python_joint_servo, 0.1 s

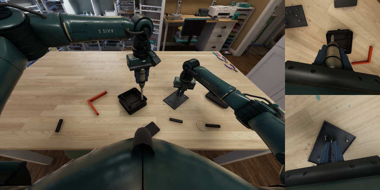R joints 56 31 -54 73 -122 96 41, 549 -240 788, 0 0 -100, -19 -98 0, 10. L joints 105 12 -99 82 -75 86 -91, 476 4 971, 0 0 -100, -34 94 0, 33. Torso joints 346. Base. Head 0 48. Camera 108 0 1272, 67 0 -74, 0 -100 0
right.servo_j([0.975, 0.547, -0.939, 1.267, -2.133, 1.673, 0.716])
right.gripper.move(0.010)
left.servo_j([1.824, 0.215, -1.732, 1.440, -1.313, 1.502, -1.595])
left.gripper.move(0.033)
torso.move(0.346)
base.move(0.000, 0.000, 0.000)
head.move(0.002, 0.839)

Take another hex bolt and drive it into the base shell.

right.servo_j([0.961, 0.542, -0.946, 1.252, -2.141, 1.648, 0.710])
left.servo_j([1.803, 0.216, -1.744, 1.448, -1.331, 1.482, -1.589])
left.gripper.move(0.000)
head.move(0.003, 0.839)
